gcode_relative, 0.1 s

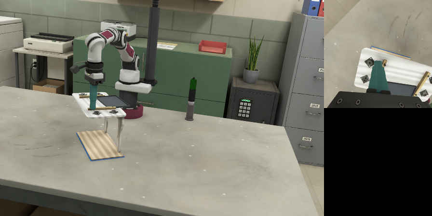R 539 4 214, -1 -1 -100, -69 -73 1, 0. Camera 1778 473 669, -94 -15 -32, -19 98 9

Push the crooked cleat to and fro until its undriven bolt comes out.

G91 G1 X-0.1 Y0.2 Z-2.3 A0.0 B0.0 C0.0 S0.6
